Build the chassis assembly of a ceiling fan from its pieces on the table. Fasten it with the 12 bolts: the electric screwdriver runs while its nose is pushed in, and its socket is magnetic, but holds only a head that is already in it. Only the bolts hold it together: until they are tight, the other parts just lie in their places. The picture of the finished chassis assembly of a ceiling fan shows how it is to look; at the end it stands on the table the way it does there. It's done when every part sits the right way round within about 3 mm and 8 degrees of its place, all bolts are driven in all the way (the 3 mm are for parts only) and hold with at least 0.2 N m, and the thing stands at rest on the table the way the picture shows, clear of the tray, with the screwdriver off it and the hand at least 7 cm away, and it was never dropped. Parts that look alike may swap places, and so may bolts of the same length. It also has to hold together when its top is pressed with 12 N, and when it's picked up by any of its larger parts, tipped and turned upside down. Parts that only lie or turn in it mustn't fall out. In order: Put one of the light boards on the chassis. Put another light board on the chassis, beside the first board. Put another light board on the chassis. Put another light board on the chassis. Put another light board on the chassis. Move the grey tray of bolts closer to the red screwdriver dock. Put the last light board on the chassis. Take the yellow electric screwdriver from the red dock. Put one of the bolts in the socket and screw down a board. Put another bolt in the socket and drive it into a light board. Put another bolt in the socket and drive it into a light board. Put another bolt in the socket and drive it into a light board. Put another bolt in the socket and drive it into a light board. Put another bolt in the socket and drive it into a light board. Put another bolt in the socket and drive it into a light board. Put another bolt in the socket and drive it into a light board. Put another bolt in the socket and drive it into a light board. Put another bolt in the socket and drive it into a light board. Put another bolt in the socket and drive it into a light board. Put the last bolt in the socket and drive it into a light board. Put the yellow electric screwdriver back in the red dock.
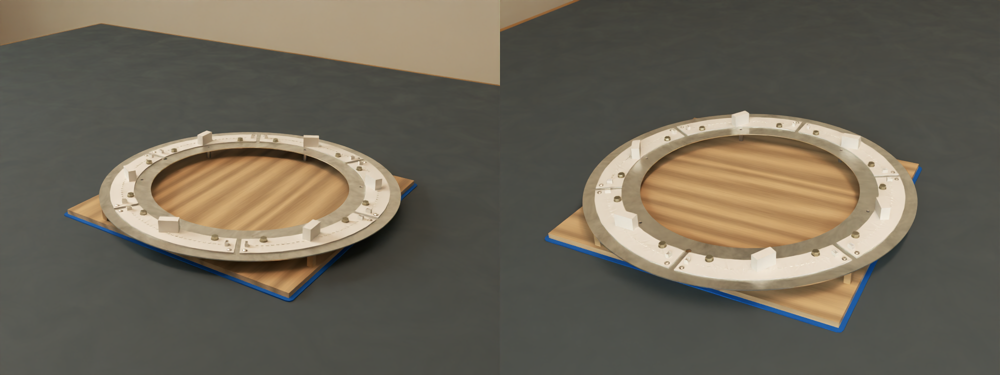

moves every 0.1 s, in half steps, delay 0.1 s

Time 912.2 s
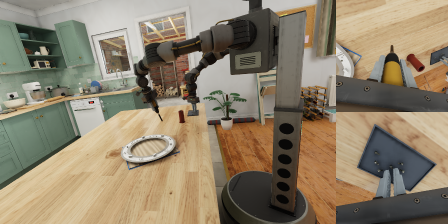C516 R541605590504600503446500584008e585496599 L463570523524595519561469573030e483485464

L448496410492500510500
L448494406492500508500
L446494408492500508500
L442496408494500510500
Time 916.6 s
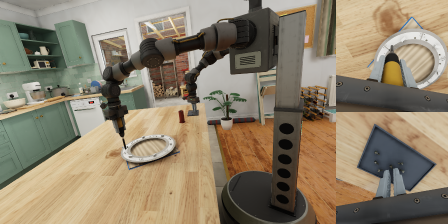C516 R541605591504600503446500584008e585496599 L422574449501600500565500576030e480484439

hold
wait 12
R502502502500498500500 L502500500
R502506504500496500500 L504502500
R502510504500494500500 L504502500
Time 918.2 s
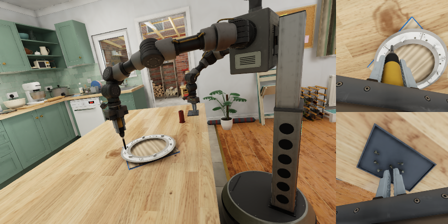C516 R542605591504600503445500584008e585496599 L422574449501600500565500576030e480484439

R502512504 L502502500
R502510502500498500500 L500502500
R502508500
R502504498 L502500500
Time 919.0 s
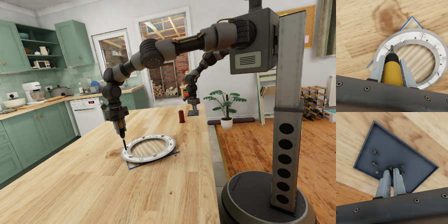C516 R542608591504600503443500582008e585498598 L422575449500600500565500576030e480485439

R502500500500498500503 L500498502
R500500500500496500503
R498500500500494500496 L502498500
R496502498500492500500
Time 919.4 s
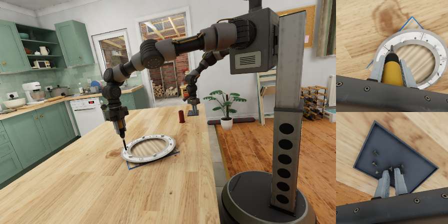C516 R542608591504600503442500581012e585498598 L422575449501600500565500576030e480485440

R496502498500490500500
R498502500500492500500e502508502 L502498500
R498502500500494500500
hold
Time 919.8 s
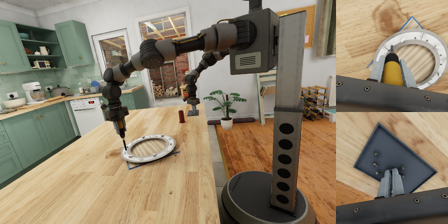C516 R541608591504600504437500578004e584498597 L422576449500600500565500576030e480485439

hold
hold
R502502500500500502495
hold
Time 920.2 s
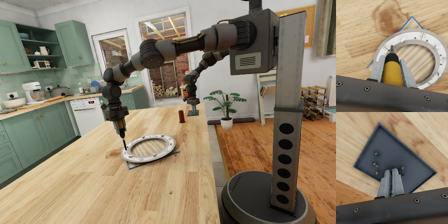C516 R541608591504600504436500577004e584499597 L422575449500600500565500576030e480485439

hold
hold
hold
hold
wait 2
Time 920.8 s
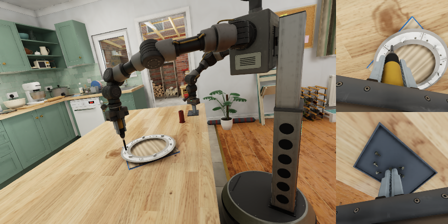C516 R541608591504600503436500577002e585499598 L422575449500600500565500576030e480485439

hold
hold
hold
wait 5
R500498502 L502500500
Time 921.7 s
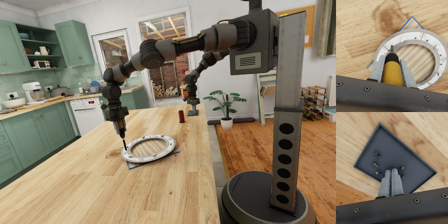C516 R541608591503600503436500577002e585499598 L422575449500600500565500576030e480485439

R500490500 L502504500
R498484498498500502500 L500506500
R496478496492500508500 L502506500
R492480494485500517500 L502508502
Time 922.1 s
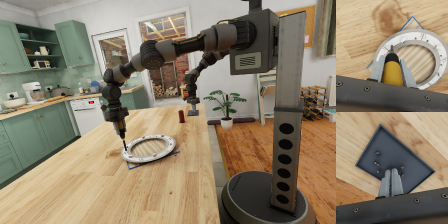C516 R541606591502600502436500577002e585497599 L422576449501600500564499576030e480486439

R488484490479500525500 L502506502498500498500
R487490487475500529500
R487492487473500531500 L502506500
R487490485473500531500
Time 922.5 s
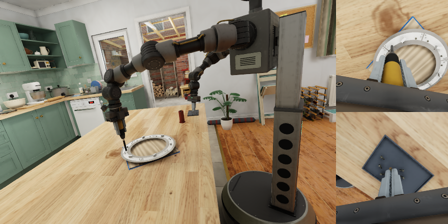C516 R538602588484598487436500577002e595496610 L422577450501600499564500577030e480487441

R485490483475500531500 L502506498
R487490483475500531500
R489490486475500531500 L502508498
R490492490479500525500
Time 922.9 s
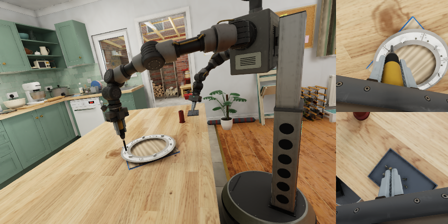C516 R535600585460586467436500577002e612503621 L422577449501600500564500577030e480487441

R492494492485500517500
R494496496492500512500 L502506498
R496498498 L502506498
hold
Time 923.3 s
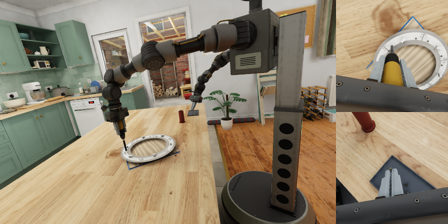C516 R534599584452579461436499577002e616506622 L422577449501600500564500577030e480487441

hold
hold
L504508500
hold
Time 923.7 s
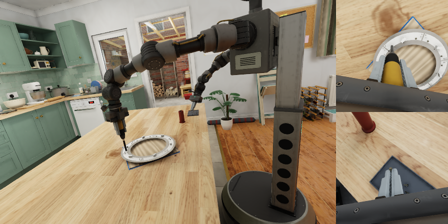C516 R534599584452579461436499577002e617506622 L422577449501600500564500577030e480487441

L502508498
hold
hold
L502508500
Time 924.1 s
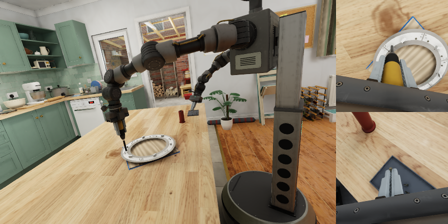C516 R534599584452579461436499577002e616506622 L422577449501600500564500577030e480487441

hold
hold
hold
hold
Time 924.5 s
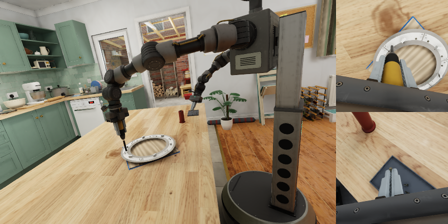C516 R534599584452579461436499577002e616506622 L422577449501600499564500577030e480487441

L502508498
L502510500
hold
L502508498
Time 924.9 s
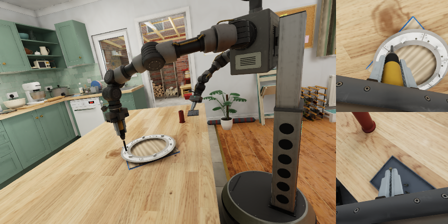C516 R534599584452579461436499577002e616506622 L422577449501600499564500577030e480488442

hold
L502508498
hold
hold
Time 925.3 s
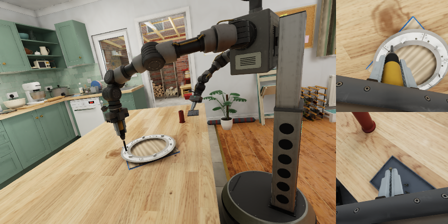C516 R534599584452579461436499577002e616506622 L422578449501600500564500577030e480488441

hold
hold
hold
hold
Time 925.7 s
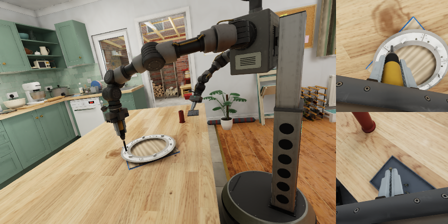C516 R534599584452579461436499577002e616506622 L422578449501600500564500577030e480488442

hold
hold
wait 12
L502506498
L502502498
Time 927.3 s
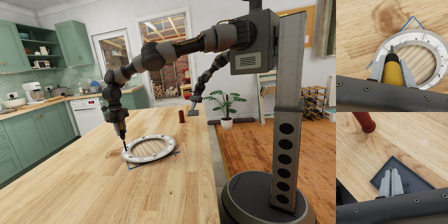C516 R534599584452579461436499577002e616506622 L422578449501600500564500577030e480488442

L502494498
L502482502
L506470508502500498500
L519460531502500498500
